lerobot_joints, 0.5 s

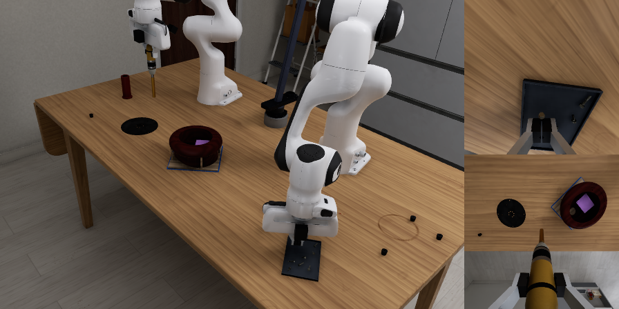R joints 46 -17 -20 131 -6 65 29, 485 -172 365, 1 0 -100, 0 100 0, 29. L joints -32 26 5 139 -11 13 28, 505 565 33, 4 3 -100, -70 72 -1, 2. Camera 1236 1090 859, -57 -63 -53, -75 66 3
{"right_j1.pos": 46.0, "right_j2.pos": -16.7, "right_j3.pos": -20.3, "right_j4.pos": 130.5, "right_j5.pos": -6.4, "right_j6.pos": 65.5, "right_j7.pos": 29.2, "right_grip.pos": 37, "left_j1.pos": -31.8, "left_j2.pos": 25.6, "left_j3.pos": 5.3, "left_j4.pos": 138.9, "left_j5.pos": -11.5, "left_j6.pos": 13.0, "left_j7.pos": 28.3, "left_grip.pos": 2}

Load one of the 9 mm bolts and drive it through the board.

{"right_j1.pos": 50.1, "right_j2.pos": -5.0, "right_j3.pos": -13.6, "right_j4.pos": 118.1, "right_j5.pos": -1.4, "right_j6.pos": 67.0, "right_j7.pos": 36.8, "right_grip.pos": 0, "left_j1.pos": -49.9, "left_j2.pos": 14.8, "left_j3.pos": 29.5, "left_j4.pos": 143.7, "left_j5.pos": 21.9, "left_j6.pos": 30.9, "left_j7.pos": 16.6, "left_grip.pos": 0}
